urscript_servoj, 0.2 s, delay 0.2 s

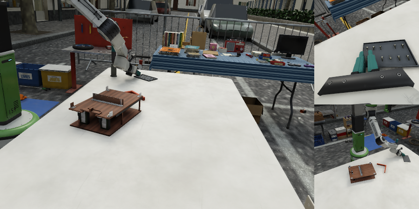R joints 12 56 -122 88 151 27 96, 706 398 788, 38 80 -47, 90 -43 0, 12. Torso joints 545. Base. Camera 1058 -1394 1266, -10 93 -36, 99 13 7
servoj([0.2166, 0.9793, -2.1346, 1.5420, 2.6346, 0.4750, 1.6695])
rq_move(221)
set_torso([0.545])
set_base([0.000, 0.000, 0.0000])

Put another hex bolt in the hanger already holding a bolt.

servoj([0.2154, 0.9646, -2.1298, 1.5243, 2.6203, 0.4651, 1.6724])
set_base([0.000, 0.000, -0.0002])
